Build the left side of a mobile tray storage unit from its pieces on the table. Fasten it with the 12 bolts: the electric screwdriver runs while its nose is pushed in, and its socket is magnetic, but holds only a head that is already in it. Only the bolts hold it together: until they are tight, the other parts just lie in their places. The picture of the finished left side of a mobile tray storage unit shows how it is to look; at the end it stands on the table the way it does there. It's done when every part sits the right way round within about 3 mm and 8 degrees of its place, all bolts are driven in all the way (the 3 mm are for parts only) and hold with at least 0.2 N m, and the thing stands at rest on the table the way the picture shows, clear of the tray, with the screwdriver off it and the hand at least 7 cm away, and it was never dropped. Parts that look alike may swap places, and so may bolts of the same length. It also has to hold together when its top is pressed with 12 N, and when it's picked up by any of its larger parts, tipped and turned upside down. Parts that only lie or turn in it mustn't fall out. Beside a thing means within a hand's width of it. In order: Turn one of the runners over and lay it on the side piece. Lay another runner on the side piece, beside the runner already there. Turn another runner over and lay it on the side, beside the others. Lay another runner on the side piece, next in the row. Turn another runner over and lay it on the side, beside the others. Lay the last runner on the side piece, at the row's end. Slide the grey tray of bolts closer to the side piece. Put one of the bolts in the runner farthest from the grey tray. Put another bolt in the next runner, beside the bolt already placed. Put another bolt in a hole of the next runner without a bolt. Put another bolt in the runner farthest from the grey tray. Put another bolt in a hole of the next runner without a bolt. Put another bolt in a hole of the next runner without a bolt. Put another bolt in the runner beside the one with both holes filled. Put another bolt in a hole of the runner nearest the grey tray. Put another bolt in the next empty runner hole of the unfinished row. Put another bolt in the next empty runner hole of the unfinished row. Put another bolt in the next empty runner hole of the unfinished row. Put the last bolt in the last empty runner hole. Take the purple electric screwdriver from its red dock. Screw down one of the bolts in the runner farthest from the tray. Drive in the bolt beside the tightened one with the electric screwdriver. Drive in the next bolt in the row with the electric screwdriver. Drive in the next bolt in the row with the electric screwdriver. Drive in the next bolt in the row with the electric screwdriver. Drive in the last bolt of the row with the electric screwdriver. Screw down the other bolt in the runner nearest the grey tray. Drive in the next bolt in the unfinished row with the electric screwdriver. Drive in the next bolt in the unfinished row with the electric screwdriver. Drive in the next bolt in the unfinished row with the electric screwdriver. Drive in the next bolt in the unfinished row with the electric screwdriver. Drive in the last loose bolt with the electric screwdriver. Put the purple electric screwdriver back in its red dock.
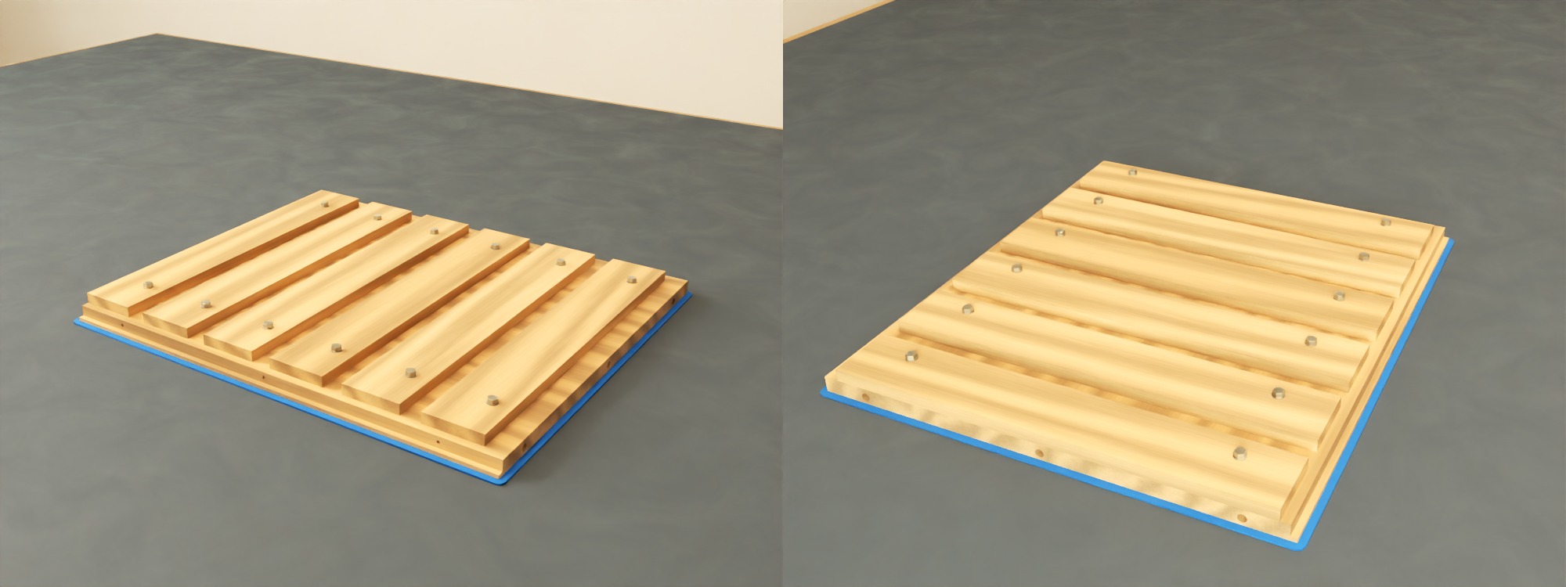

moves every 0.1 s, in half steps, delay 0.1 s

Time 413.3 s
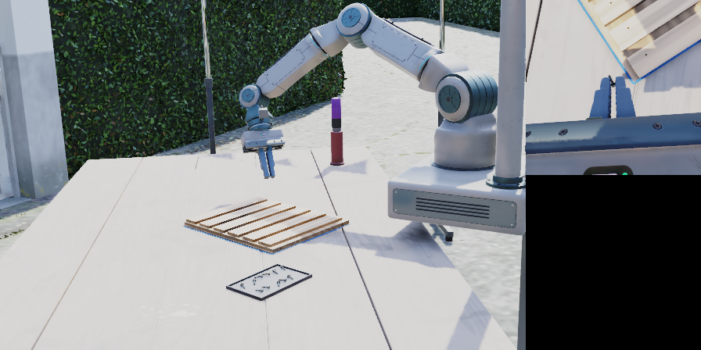C514 R497627735516582445404500473006e560531748

R515538521465500490500
R511548512475500492500
R507546504486500495500
R502530500
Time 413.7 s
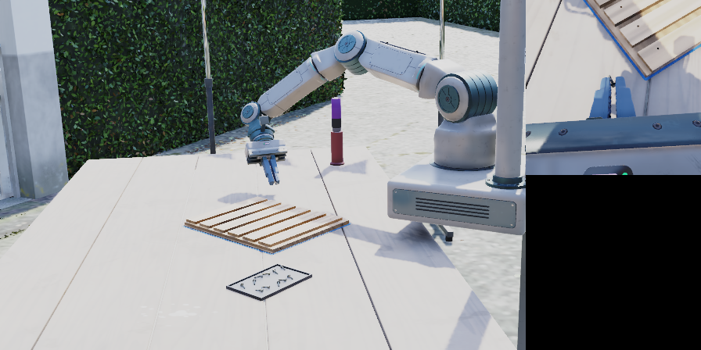C514 R500633739520566427404500473006e558549754

R502516500
hold
hold
hold
